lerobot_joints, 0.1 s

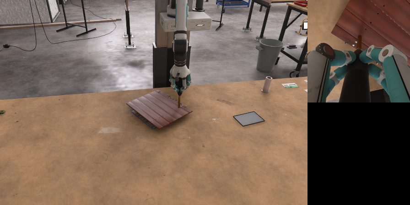R joints 11 50 94 4 38 152, 605 -95 170, -3 5 -100, -97 -23 2, 27, tips 0 -21 144, 18 -8 144, 13 15 144, -13 19 145, -23 -7 145. Torso joints 822. Base. Camera 1743 -397 864, -82 11 -56, 14 99 0
{"j1.pos": 11.0, "j2.pos": 49.8, "j3.pos": 94.5, "j4.pos": 4.0, "j5.pos": 38.3, "j6.pos": 152.2, "grip.pos": 17, "thumb_x.pos": 0.0, "thumb_y.pos": -21.1, "thumb_z.pos": 143.9, "index_x.pos": 17.5, "index_y.pos": -8.2, "index_z.pos": 143.7, "middle_x.pos": 12.9, "middle_y.pos": 15.5, "middle_z.pos": 144.0, "ring_x.pos": -12.9, "ring_y.pos": 18.8, "ring_z.pos": 144.7, "little_x.pos": -22.9, "little_y.pos": -6.9, "little_z.pos": 145.0, "t1.pos": 822.0, "forward.pos": 0.0, "left.pos": 0.0, "turn_left.pos": 0.0}

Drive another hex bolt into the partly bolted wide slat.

{"j1.pos": 11.1, "j2.pos": 48.2, "j3.pos": 95.3, "j4.pos": 4.4, "j5.pos": 38.9, "j6.pos": 152.0, "grip.pos": 7, "thumb_x.pos": 0.0, "thumb_y.pos": -3.7, "thumb_z.pos": 133.4, "index_x.pos": -5.0, "index_y.pos": 8.4, "index_z.pos": 125.4, "middle_x.pos": -8.1, "middle_y.pos": -2.6, "middle_z.pos": 125.9, "ring_x.pos": -0.6, "ring_y.pos": -9.7, "ring_z.pos": 124.8, "little_x.pos": 10.1, "little_y.pos": -3.8, "little_z.pos": 123.6, "t1.pos": 822.0, "forward.pos": 0.0, "left.pos": -0.1, "turn_left.pos": 0.0}
